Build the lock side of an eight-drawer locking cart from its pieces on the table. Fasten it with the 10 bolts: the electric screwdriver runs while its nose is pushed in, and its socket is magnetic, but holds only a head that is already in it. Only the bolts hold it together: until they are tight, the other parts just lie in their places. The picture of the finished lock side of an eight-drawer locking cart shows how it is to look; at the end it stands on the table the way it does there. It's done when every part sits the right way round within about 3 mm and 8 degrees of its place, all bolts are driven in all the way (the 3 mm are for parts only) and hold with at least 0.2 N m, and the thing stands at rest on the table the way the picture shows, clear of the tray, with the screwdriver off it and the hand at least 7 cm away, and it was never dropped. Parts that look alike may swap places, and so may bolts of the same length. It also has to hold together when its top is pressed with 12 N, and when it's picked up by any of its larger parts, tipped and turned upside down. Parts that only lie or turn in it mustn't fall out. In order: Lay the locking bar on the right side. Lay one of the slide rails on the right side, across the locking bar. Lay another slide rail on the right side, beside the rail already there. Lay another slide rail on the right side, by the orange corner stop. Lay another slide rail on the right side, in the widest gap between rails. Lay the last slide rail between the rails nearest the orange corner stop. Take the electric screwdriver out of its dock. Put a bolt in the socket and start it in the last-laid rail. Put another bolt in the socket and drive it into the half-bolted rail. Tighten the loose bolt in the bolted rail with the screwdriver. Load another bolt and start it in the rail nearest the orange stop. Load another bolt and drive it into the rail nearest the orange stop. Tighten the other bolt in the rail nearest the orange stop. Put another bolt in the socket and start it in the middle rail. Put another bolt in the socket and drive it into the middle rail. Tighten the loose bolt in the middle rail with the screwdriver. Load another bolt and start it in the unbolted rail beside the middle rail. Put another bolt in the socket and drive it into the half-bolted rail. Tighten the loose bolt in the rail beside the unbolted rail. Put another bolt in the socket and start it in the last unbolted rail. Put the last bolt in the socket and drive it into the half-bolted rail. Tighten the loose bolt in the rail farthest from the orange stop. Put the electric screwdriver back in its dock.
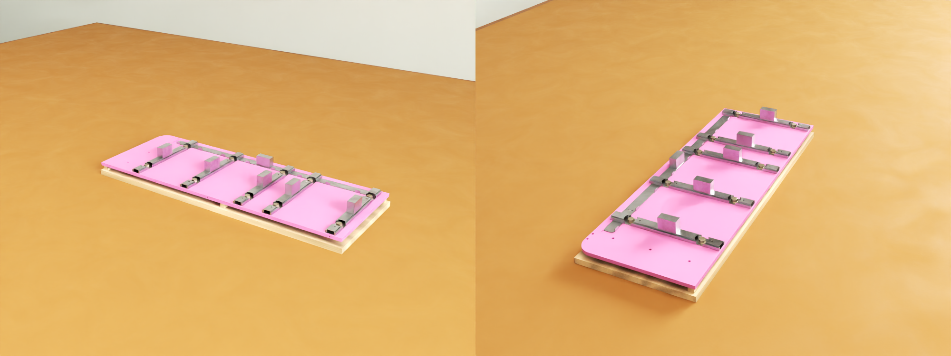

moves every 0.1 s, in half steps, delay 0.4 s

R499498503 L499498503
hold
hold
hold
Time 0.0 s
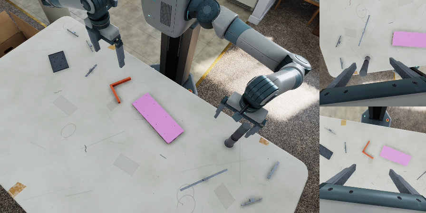C562 R452672401499600499579500439128e396635457 L577694333500600501421500562128e637662382

R500498504
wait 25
R499496503 L500494504
R499486503 L500484504e496490498
R499468503 L500468504e496472498
R500448504e501452497 L499448503e496452498
R500434504e501438497 L499434503e496436498
R500424504e501426497 L499422503e496426498
R499418503e501420497 L499416503e496420498
R499416503e501418497 L499414503e496420498
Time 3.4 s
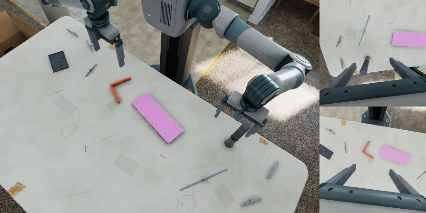C562 R452668401500600499579500439128e396631457 L577690333500600501421500562128e637659382

R499420503e500424496 L500418504e496424498
R500430504e499432494 L500430504e499434498
R500446504e498448492 L500446504e499448498
R500466504 L499464503
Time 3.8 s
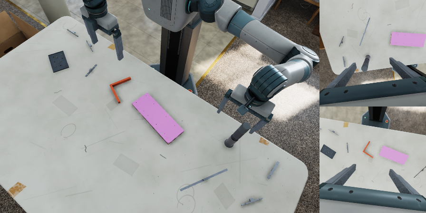C562 R452657401500600499579500439128e396619457 L577680333500600501421500562128e637646382

L499482503
hold
hold
hold
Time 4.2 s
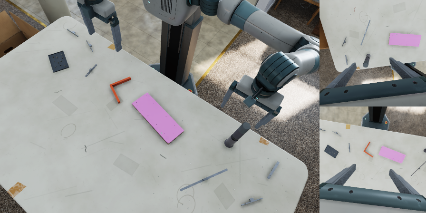C562 R452646401499600499579500439128e396609457 L577668333500600501421500562128e637636382

hold
hold
hold
hold
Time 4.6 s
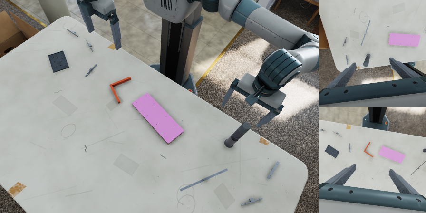C562 R452645401500600499579500439128e396609457 L577668333500600501421500562128e637636382

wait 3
B500504500
B500514500
B499527500
B499539500
B499548500
B499555500
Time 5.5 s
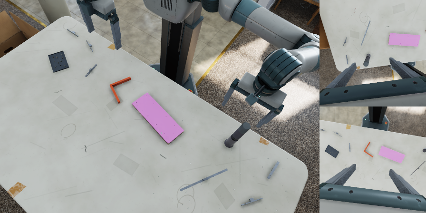C562 R453645401500600499579500439128e398609456 L578667333500600500421500562128e639636381

B498557500
B499557500
B499553501
B499546501
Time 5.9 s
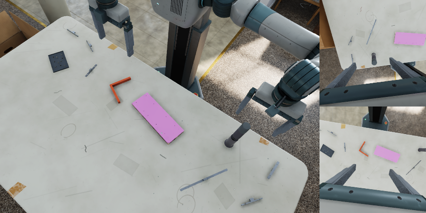C562 R469645389500600499579500439128e413609444 L594668321500600501421500562128e654636370

R496498505 B499537500
B499525500
B500512500
hold
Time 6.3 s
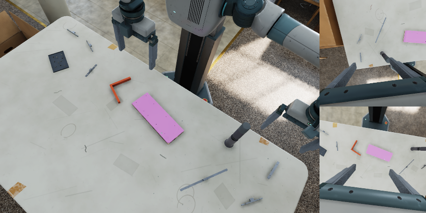C562 R489645374499600500579500439128e430609432 L614668306500600501421499561128e672636357

hold
hold
hold
hold
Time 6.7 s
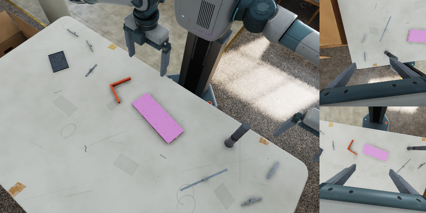C562 R492645372499600499579500439128e435609428 L618668304500600501421499561128e677636352

hold
hold
hold
hold
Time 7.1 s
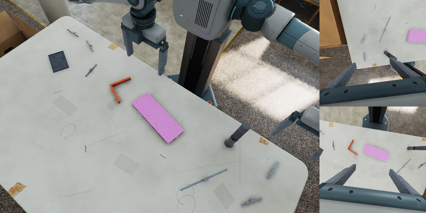C562 R492645372500600499579500439128e436609427 L617668304500600501421500562128e677636353

hold
hold
hold
hold
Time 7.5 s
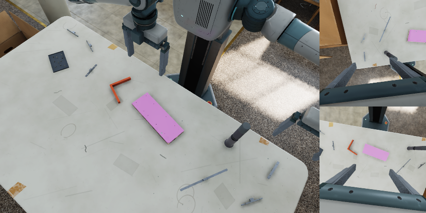C562 R492645372500600499579500439128e436609428 L617668304500600501421500561128e677636352

hold
hold
hold
hold
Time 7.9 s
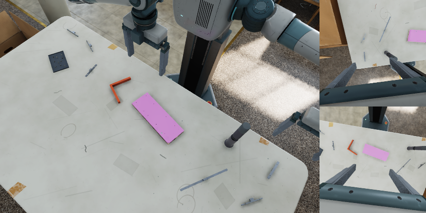C562 R492645372499600499579500439128e436609427 L617668304500600501421500561128e677636353

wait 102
R497500506500500500494 L500500493495502499460
R492506514e492498509 L499506470488504495460
R481518527500502500500e477490527 L499514434474508492460
R469532546500504500500e457478553 L498522388460514486460
R455546565500506500500e441468578 L494524353446522483460
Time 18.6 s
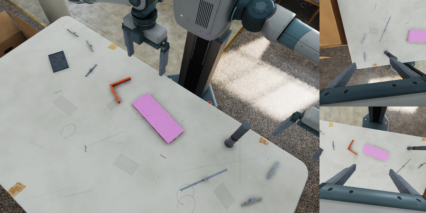C562 R492645372499600499579500439128e436609428 L617668304500600501421500561128e677636353

R444558583500506500500e430474596 L485518333438528480482
R437566594499506498500 L474504326432534479500
R434572598499508498500 L462486321427540477500
R431572597502508499500e429544594 L448468322423546475500
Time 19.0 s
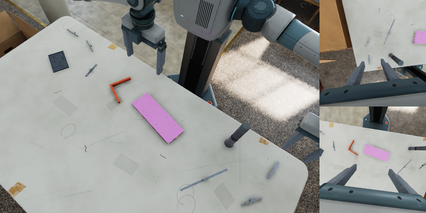C562 R489649376499600499579500438122e430606435 L617670292504599486424512564036e674638350

R430570596502508499500 L435452327420552470500
R430568596502508499500 L420436341420556465500e469528479
R430566596 L402420358417562460500
R431568597500506500500 L385408381417566456500
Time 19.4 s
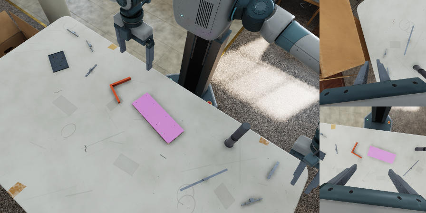C562 R479659390499600498576499435122e418608451 L613672264509587452440543567030e669643346

R431570597501508502500 L369406409419568452500
R431570597501508502500e459552614 L356412438423570450500
R430572596503508501500 L344420465423572447500
R430572596502508499500 L335432491427572445500
